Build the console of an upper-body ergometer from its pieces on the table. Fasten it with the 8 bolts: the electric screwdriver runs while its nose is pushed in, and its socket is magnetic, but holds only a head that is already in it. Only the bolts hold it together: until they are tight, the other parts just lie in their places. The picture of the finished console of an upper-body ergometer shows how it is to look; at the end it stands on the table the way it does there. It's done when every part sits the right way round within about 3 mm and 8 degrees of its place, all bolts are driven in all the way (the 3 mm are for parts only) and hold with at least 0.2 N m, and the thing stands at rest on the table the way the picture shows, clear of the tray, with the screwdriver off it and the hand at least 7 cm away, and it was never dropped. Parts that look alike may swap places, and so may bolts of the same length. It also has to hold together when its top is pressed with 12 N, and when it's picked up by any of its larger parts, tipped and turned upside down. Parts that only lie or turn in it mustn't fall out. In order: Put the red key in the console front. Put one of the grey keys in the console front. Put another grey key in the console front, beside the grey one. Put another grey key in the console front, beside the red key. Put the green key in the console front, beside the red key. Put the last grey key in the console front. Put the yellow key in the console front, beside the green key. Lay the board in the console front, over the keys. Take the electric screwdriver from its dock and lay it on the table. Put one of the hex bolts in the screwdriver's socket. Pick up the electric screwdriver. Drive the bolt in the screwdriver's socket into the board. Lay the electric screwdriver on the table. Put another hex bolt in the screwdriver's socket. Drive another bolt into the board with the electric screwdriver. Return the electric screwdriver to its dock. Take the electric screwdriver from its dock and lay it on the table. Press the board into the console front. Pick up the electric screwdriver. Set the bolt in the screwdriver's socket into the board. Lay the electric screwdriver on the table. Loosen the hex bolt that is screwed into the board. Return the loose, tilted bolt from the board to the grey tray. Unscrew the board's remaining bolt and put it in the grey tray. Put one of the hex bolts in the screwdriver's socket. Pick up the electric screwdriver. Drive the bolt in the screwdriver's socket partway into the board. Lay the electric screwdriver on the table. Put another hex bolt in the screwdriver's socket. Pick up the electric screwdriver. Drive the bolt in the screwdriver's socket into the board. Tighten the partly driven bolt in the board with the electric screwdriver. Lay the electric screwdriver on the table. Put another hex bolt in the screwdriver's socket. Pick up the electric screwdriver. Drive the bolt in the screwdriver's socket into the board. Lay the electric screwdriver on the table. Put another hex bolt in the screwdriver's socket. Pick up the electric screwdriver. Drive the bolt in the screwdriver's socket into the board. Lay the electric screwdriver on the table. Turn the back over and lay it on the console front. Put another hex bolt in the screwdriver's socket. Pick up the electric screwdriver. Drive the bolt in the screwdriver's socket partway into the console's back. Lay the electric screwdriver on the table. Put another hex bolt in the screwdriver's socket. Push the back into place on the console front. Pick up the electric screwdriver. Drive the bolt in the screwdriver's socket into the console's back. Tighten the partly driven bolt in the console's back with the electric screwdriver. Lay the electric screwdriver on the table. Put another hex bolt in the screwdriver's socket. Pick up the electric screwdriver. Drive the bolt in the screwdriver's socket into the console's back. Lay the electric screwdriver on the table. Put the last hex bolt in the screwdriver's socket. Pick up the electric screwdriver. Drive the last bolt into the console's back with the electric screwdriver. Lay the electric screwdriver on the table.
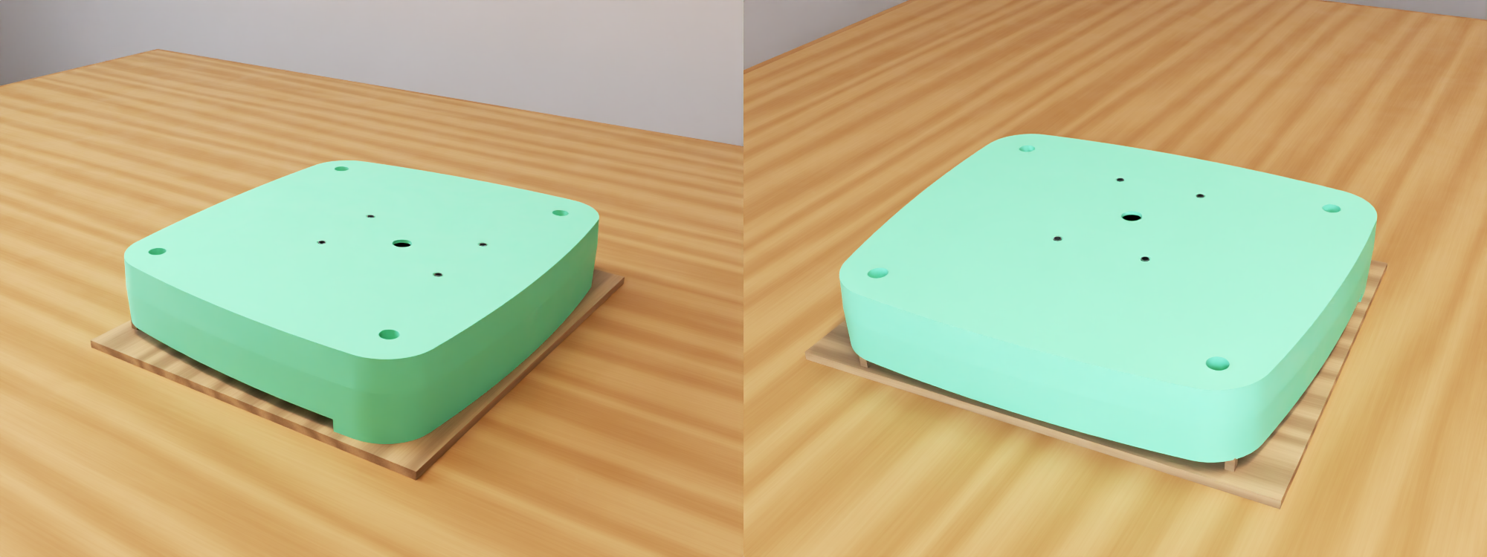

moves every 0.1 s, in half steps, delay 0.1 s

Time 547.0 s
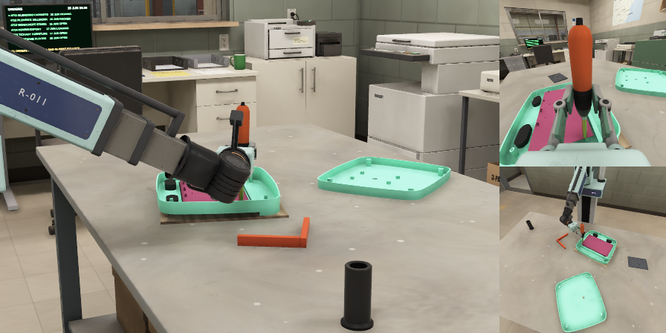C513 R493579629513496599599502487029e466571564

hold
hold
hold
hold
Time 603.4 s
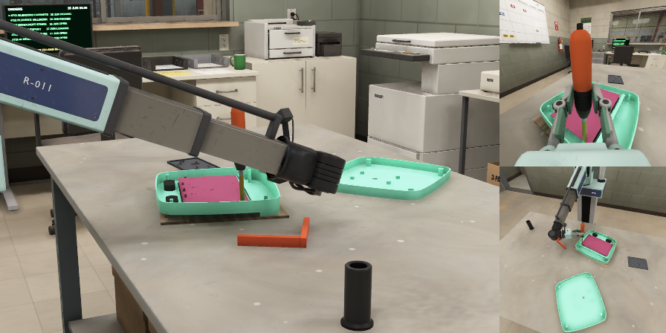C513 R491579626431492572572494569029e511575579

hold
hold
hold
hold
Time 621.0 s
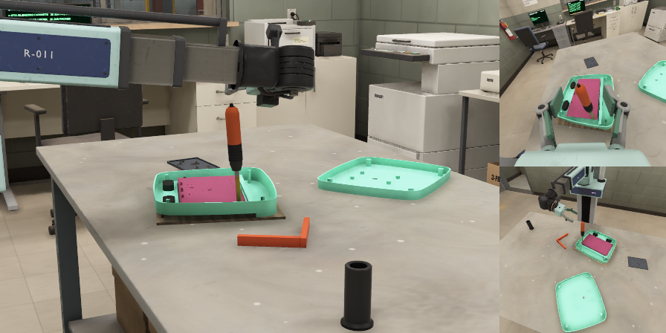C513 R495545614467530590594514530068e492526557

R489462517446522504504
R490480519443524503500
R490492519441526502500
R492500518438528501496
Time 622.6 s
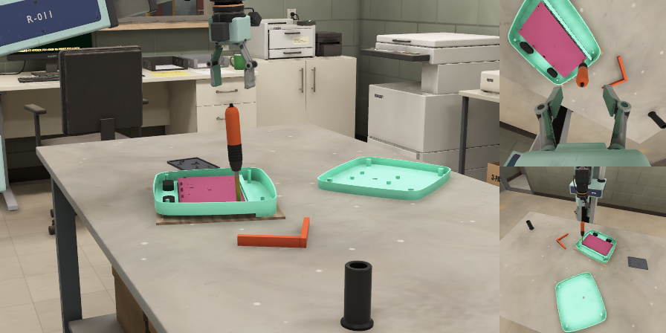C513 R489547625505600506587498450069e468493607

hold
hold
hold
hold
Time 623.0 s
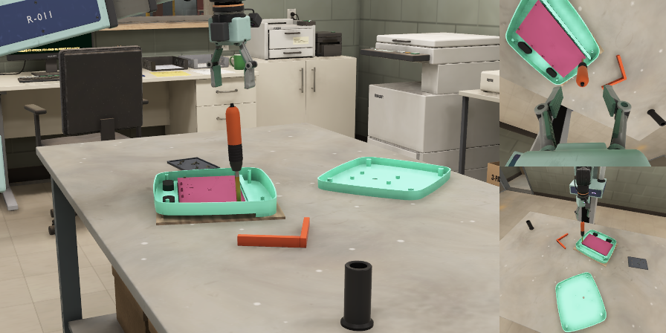C513 R489547626506600504586497449069e468493608

hold
hold
hold
hold
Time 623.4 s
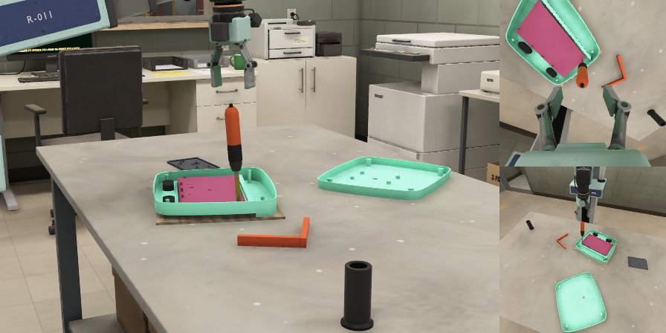C513 R489547626506600504586497449069e468493608

hold
hold
hold
hold
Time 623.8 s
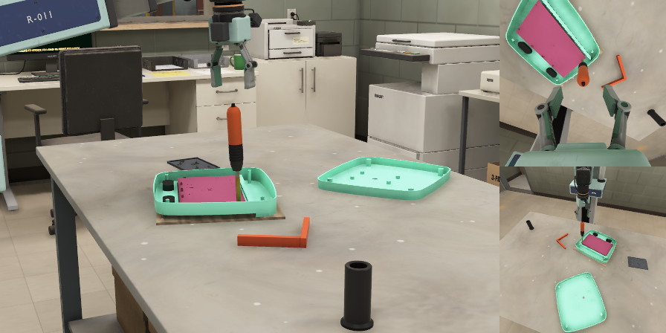C513 R489547626506600504586497449069e468493608

hold
hold
hold
hold
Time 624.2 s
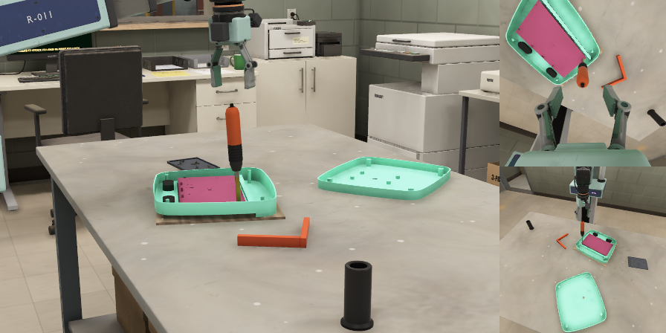C513 R489547626506600504586497449069e468493608

hold
hold
hold
hold
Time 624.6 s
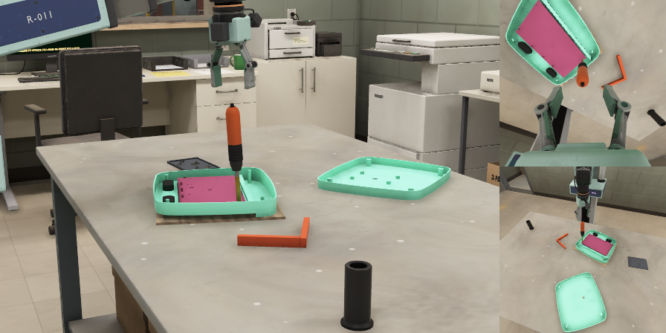C513 R489547626506600504586497449069e468493608

hold
hold
hold
hold
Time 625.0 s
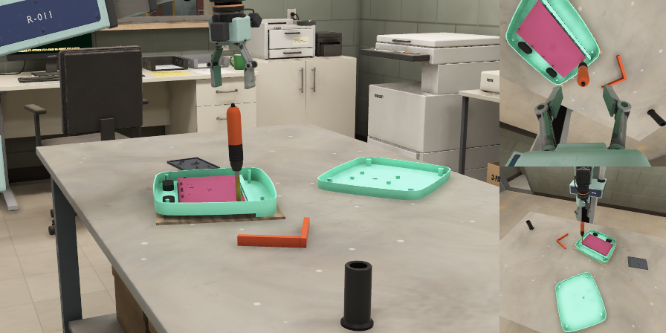C513 R489547626506600504586497449069e468493608

hold
hold
hold
hold
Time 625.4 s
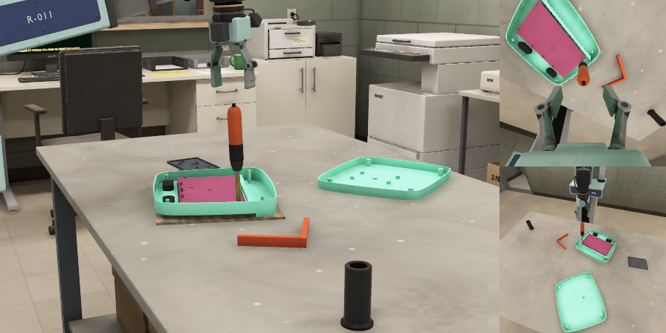C513 R489547626506600504586497449069e468493608

hold
hold
hold
hold
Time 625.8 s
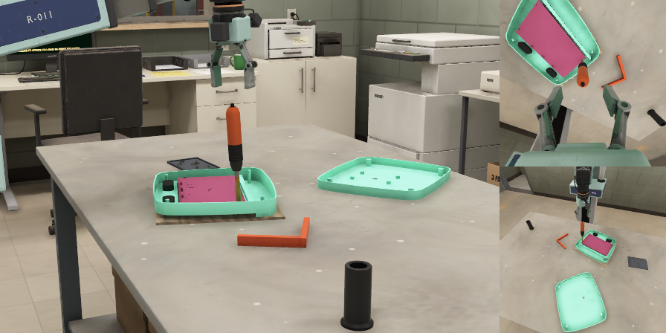C513 R489547626506600504586497449069e468493608

hold
hold
hold
hold
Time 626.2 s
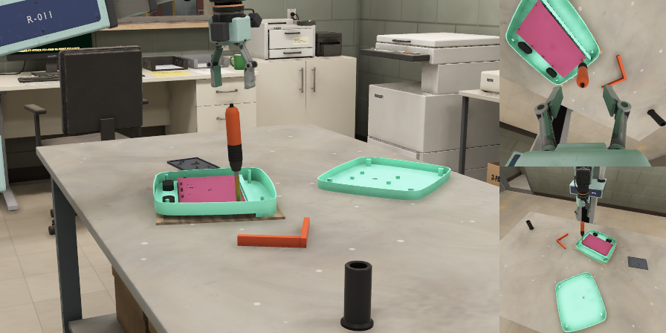C513 R489547626506600504586497449069e468493608

hold
hold
hold
hold
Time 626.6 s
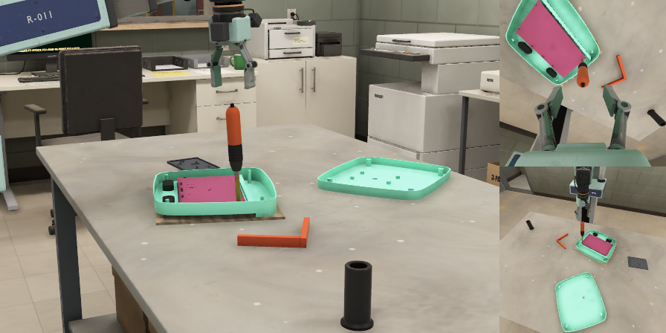C513 R489547626506600504586497449069e468493608

hold
hold
R499506498500500500497
R497520497
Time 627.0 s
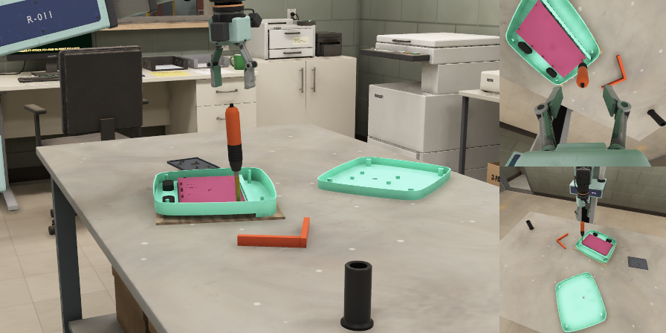C513 R489547626506600504586497449069e468493608

R496536495502500499491
R495552493504500499500
R497562493
R498566494
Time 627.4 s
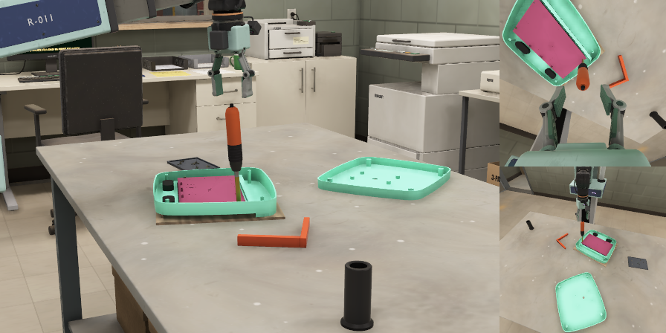C513 R488553625506600505586497449060e467497607

R500566500502500499497
R501564502
R501558504
R502548506
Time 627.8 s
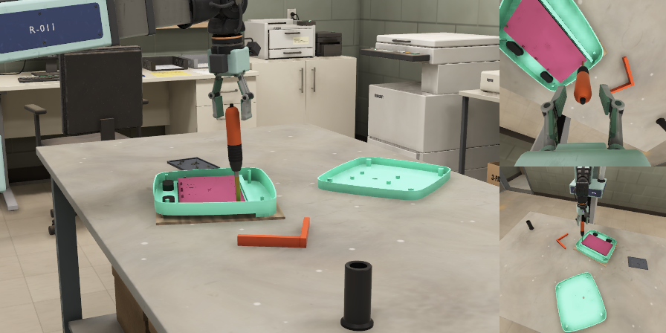C513 R488563625506600506586497449057e466507606

R501536504
hold
R500508500500500500503
R500502500500500500503
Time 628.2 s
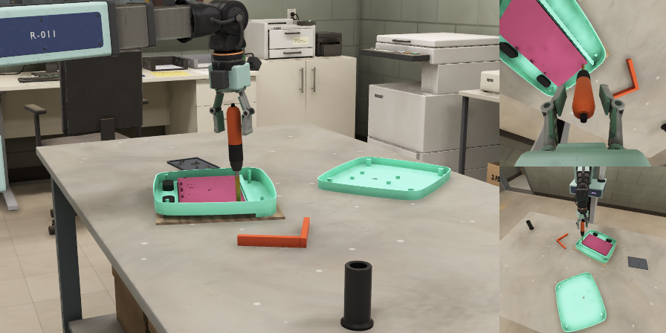C513 R489571625507600506586498449057e467513606

R500500500500500500460
R500500500500500500460
R500500500500500500460
R500502500500500500490
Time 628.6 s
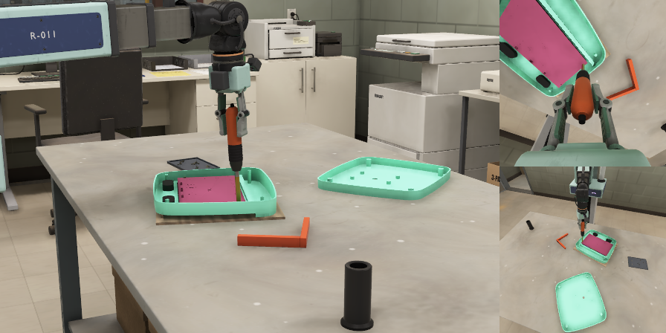C513 R489571625507600506586497449030e467513606

R500502500500500500490
R500502500500500500490
hold
hold
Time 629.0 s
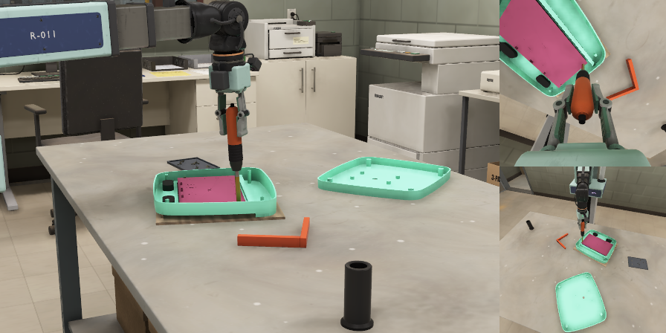C513 R489571625507600506586498449030e467513606

hold
hold
hold
hold
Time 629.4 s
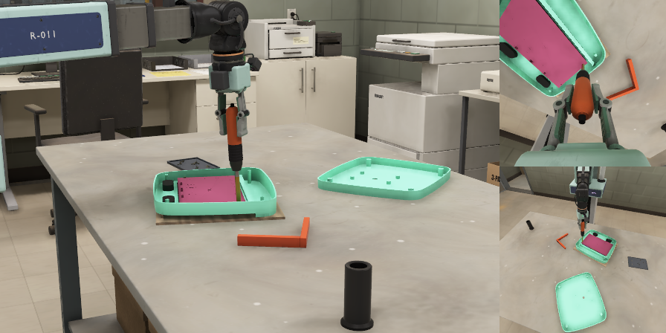C513 R489571625507600506586497449030e467513606

hold
hold
hold
hold
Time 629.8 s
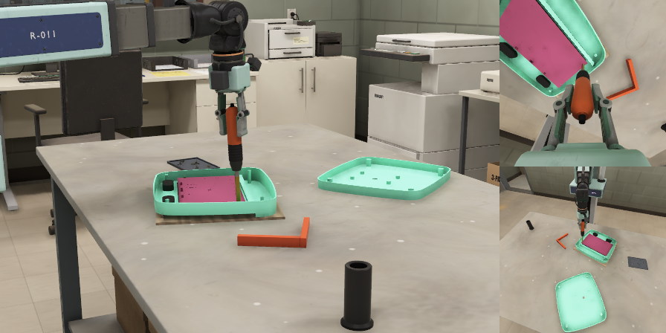C513 R489571625507600506586497449030e467513606

hold
hold
R500502500499492503500
R502502499499478503500
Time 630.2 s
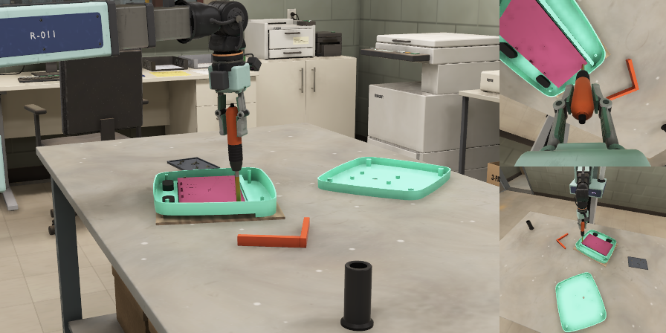C513 R489571625507600506586497449030e466513606

R502502499499464503500
R504502499499456503500
R504502499499454503500
R504502499499454503500
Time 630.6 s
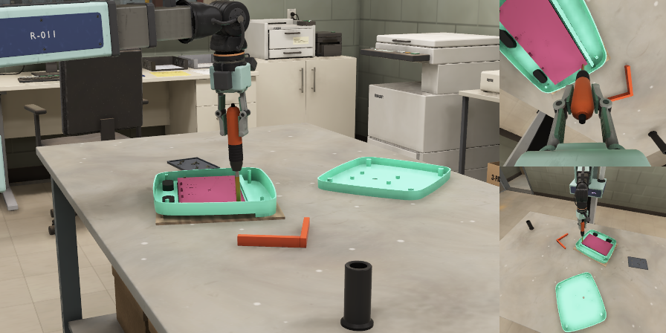C513 R489571625506600507593497464030e467513606

R504502499499454503500
R504502499499452503500
R506502498499452503500
R506504498500452504500
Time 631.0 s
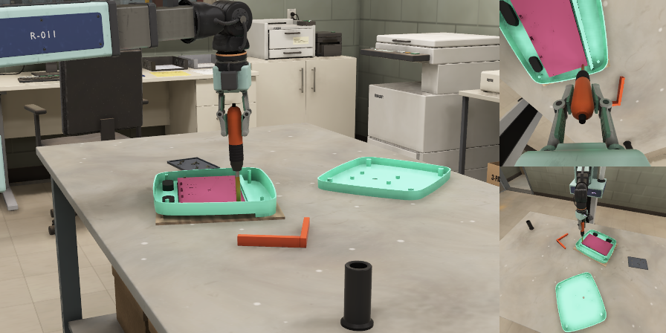C513 R489571625504600508599497488030e469513606

R506504498500454504500
R506502500500454504500
R506502500500454504500
R507502502500454504500
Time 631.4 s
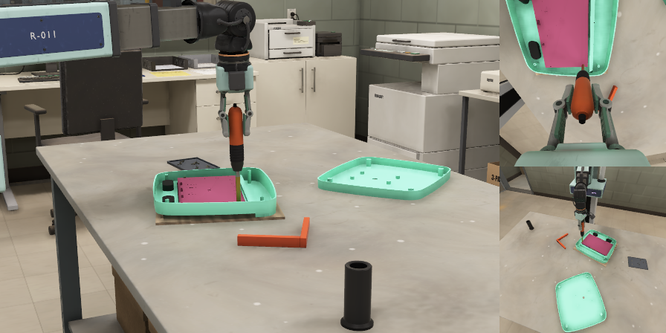C513 R489571624502600509598496519030e470513605

R507502502499454503500
R507502502500452504500
R507502502499452503500
R508502503499452503500
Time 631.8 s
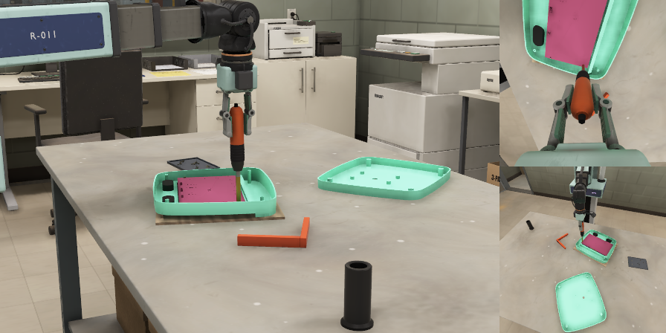C513 R490571624499600509589497545030e472513606

R508504503499454503500
R508502503500454504500
R508502503500454504500
R508502505500454504500
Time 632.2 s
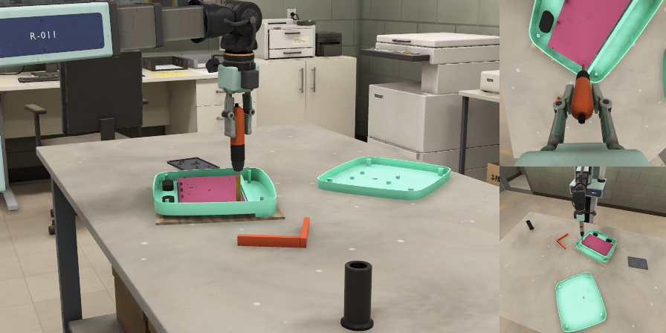C513 R490571624497600508573497568030e473513607

R508502505500454504500
R508504505500454504500
R508504505500452504500
R507504506500452504500
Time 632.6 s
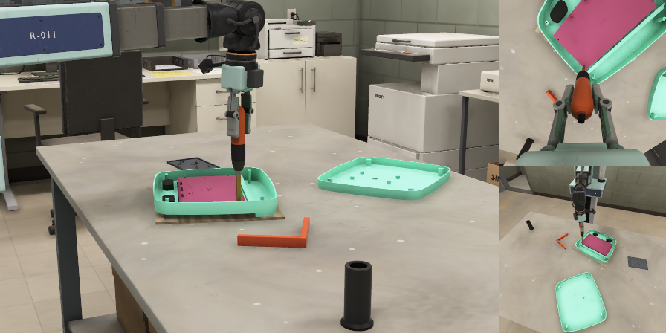C513 R491571624495600506552497586030e475513608

R507504508501452502500
R507504508501454502500
R507504508501454504500
R507504508501454504500
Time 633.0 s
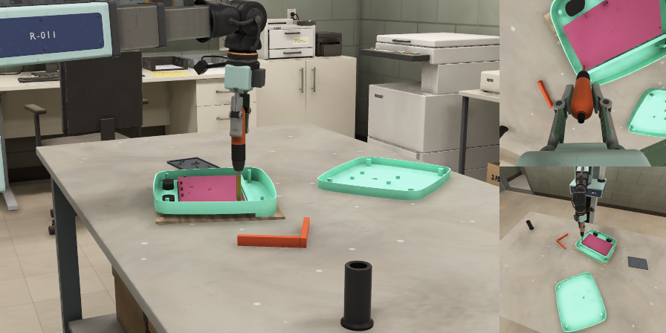C513 R491571624494600504525498597030e476513610

R507502508501460504500
hold
R507504506501488502500
R507504506
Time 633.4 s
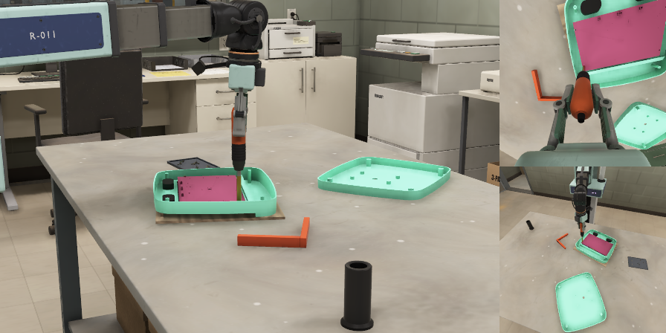C513 R491571624492600502504498600030e477513611

hold
hold
hold
R507504506501502502528
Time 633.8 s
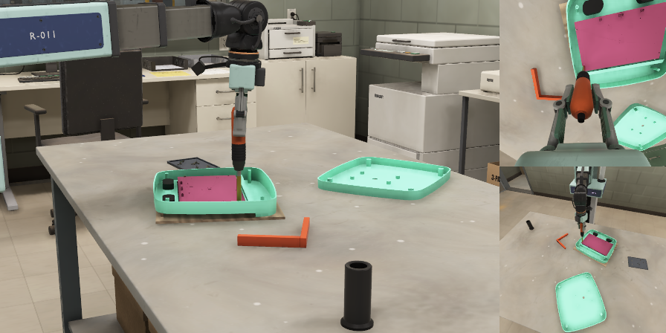C513 R492571624492600502500498600030e477513611

hold
hold
hold
R499498498
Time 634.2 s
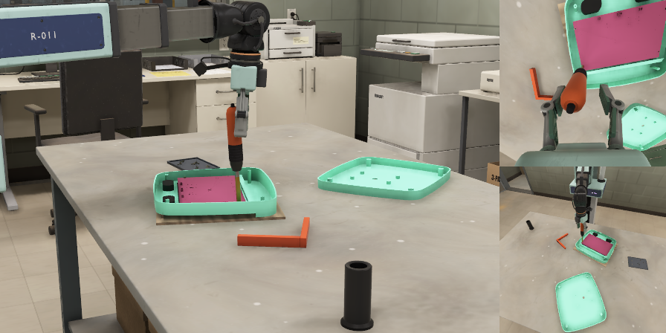C513 R492572625492600502501498600059e477513612

hold
hold
hold
hold
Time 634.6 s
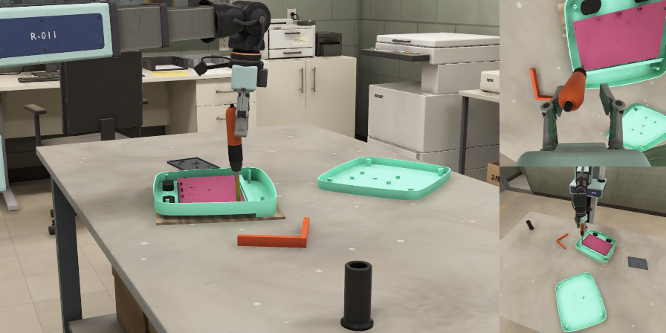C513 R492571625492600502501498600058e478513612

hold
hold
hold
hold
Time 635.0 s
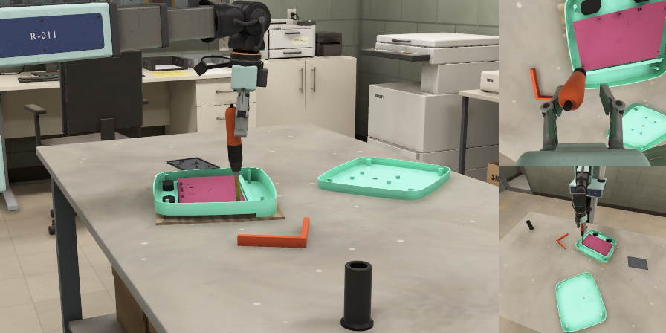C513 R492571625492600502501498600058e478513612

hold
hold
hold
hold
